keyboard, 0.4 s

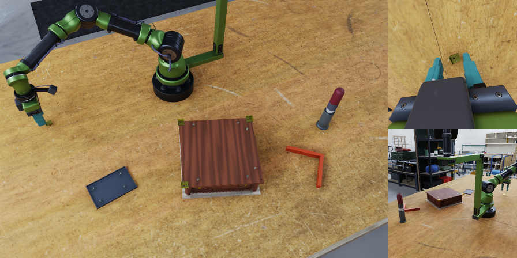R -560 1042 792, 1 100 1, -43 0 90, 40. Camera 1097, 1 81 58, 100 -1 0

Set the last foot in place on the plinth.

> f10 w1 q7 j1
